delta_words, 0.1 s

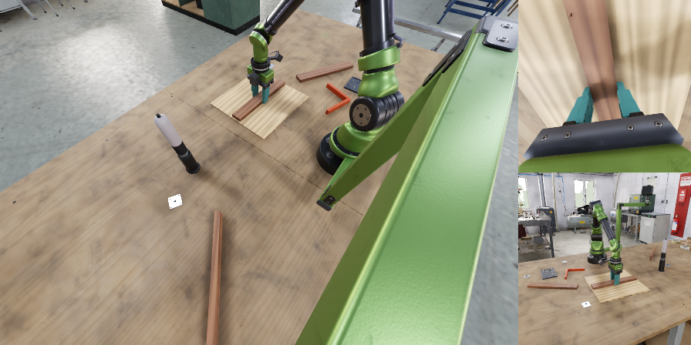R 5 506 637, 0 100 0, 76 0 -65, 44. Camera 527, 0 88 47, 100 0 0

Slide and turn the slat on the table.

R down 1 tipaway 0 open 14
